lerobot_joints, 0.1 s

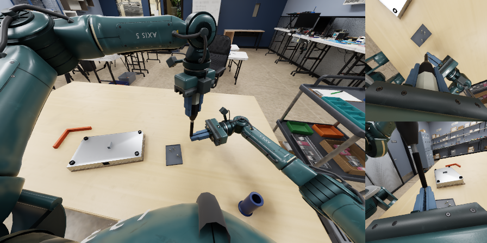R joints 50 21 -55 70 -46 78 -87, 444 29 151, -42 90 -9, 91 42 0, 4. L joints 114 20 -96 91 -68 92 119, 440 37 288, 0 0 -100, 75 -67 0, 33. Torso joints 345. Base. Head 10 41. Camera 113 14 521, 74 13 -66, 17 -98 0
{"right_j1.pos": 49.6, "right_j2.pos": 21.2, "right_j3.pos": -55.4, "right_j4.pos": 70.2, "right_j5.pos": -46.4, "right_j6.pos": 78.2, "right_j7.pos": -87.5, "right_grip.pos": 3, "left_j1.pos": 114.0, "left_j2.pos": 19.5, "left_j3.pos": -96.0, "left_j4.pos": 91.0, "left_j5.pos": -67.6, "left_j6.pos": 92.0, "left_j7.pos": 119.0, "left_grip.pos": 30, "t1.pos": 344.8, "forward.pos": 0.0, "left.pos": 0.0, "turn_left.pos": 0.0, "pan.pos": 10.0, "tilt.pos": 40.9}

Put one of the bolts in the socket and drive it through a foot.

{"right_j1.pos": 47.9, "right_j2.pos": 19.8, "right_j3.pos": -53.8, "right_j4.pos": 68.3, "right_j5.pos": -43.8, "right_j6.pos": 79.4, "right_j7.pos": -89.7, "right_grip.pos": 4, "left_j1.pos": 113.5, "left_j2.pos": 19.7, "left_j3.pos": -96.3, "left_j4.pos": 91.6, "left_j5.pos": -68.1, "left_j6.pos": 91.3, "left_j7.pos": 119.1, "left_grip.pos": 0, "t1.pos": 344.9, "forward.pos": 0.0, "left.pos": -0.1, "turn_left.pos": 0.0, "pan.pos": 9.8, "tilt.pos": 40.9}
